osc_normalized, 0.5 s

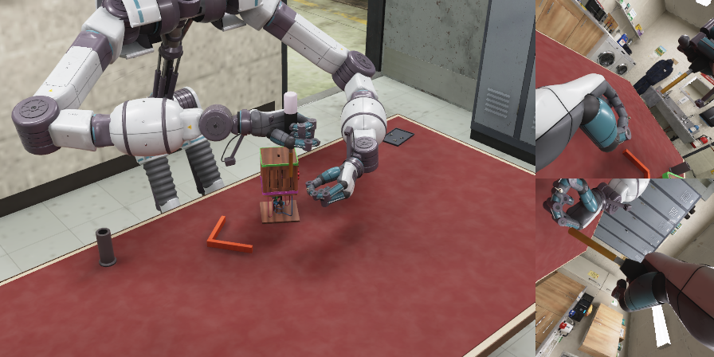R 795 -98 387, 97 26 -2, -26 97 -1, 0, tips 47 75 129, 29 48 84, 8 48 83. L 699 -40 153, -35 -92 -19, -93 36 0, 0, tips 25 -50 133, 28 -65 135, 9 -54 86. Base. Camera 1909 -1137 1180, -67 53 -51, 63 78 -2

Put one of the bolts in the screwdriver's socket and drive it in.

[0.000, 0.000, 0.000, 0.000, 0.000, 0.000, 1.00, 0.000, 0.000, 0.000, 0.006, -0.003, 0.000, -0.005, -0.006, -0.001, 0.094, -0.394, -0.164, -0.189, 0.299, 0.150, 1.00, 0.000, 0.000, 0.000, 0.000, 0.000, 0.000, 0.000, 0.000, 0.000, 0.000, 0.000, 0.000]
